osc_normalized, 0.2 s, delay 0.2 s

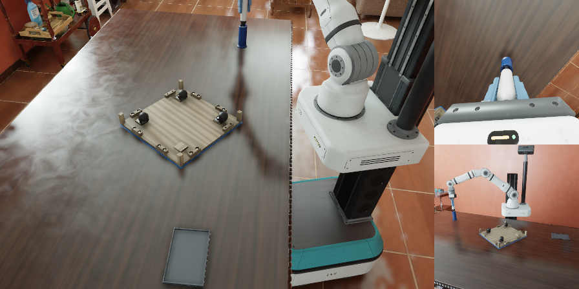R 233 -656 179, 0 0 -100, -96 -27 0, 30. Base. Camera 612 829 776, -13 -72 -68, -99 17 0

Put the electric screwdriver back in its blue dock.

[0.003, 0.004, -0.024, 0.000, 0.000, 0.000, 1.00, 0.000, 0.000, 0.000]
